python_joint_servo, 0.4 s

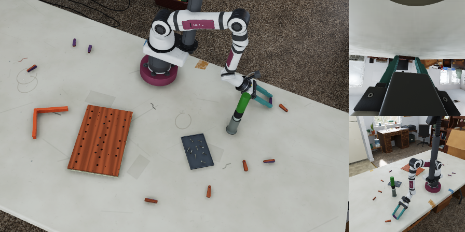R joints -93 62 120 149 75 -21, -60 513 13, -19 86 -46, -98 -22 0, 46. Camera 1062 356 1255, -56 -13 -82, -37 92 11
arm.servo_j([-1.615, 1.073, 2.086, 2.606, 1.303, -0.367])
arm.gripper.move(0.046)

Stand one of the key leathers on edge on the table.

arm.servo_j([-1.620, 1.016, 2.072, 2.438, 1.291, -0.215])
arm.gripper.move(0.036)
